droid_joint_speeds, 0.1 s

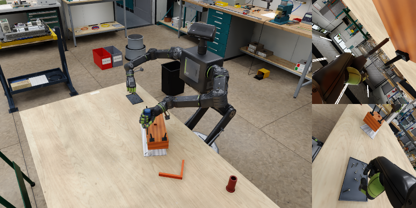R joints 26 70 -33 100 104 -64 -58, 413 -324 45, 1 3 -100, 35 94 3, 2, tips 18 35 107, 18 59 108, 6 44 74, -10 40 66, -21 39 60. L joints 97 47 -111 101 4 -60 10, 662 290 232, 69 71 -11, -70 70 16, 0, tips 15 -43 124, 17 -53 123, 6 -42 80, -10 -38 77, -22 -37 74. Torso joints 354. Base. Camera 1193 1204 1103, -45 -69 -56, -84 54 2

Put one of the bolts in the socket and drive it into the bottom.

[-0.05, -0.05, -0.03, -0.06, -0.03, 0.06, -0.07, 0.99, 0.000, 0.000, 0.000, 0.000, 0.000, 0.000, 0.000, 0.000, 0.000, 0.000, 0.000, 0.000, 0.000, 0.000, 0.000, -0.15, -0.04, 0.02, -0.08, -0.14, 0.01, 0.09, 1.00, 0.000, 0.000, 0.000, 0.000, 0.000, 0.000, 0.000, 0.000, 0.000, 0.000, 0.000, 0.000, 0.000, 0.000, 0.000, 0.044, 0.000, 0.000, 0.00]
